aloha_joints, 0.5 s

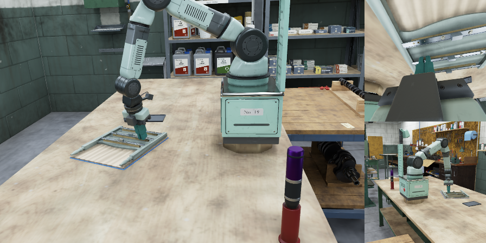R joints -10 55 5 109 -36 30 -22, 412 24 803, -9 -26 -96, 94 -35 0, 5. Camera 81 1213 1284, 13 -93 -33, -99 -12 -5
[-0.180, 0.963, 0.090, 1.900, -0.633, 0.524, -0.384, 0.05]

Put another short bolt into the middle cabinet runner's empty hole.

[-0.189, 0.956, 0.087, 1.914, -0.633, 0.517, -0.374, 0.06]
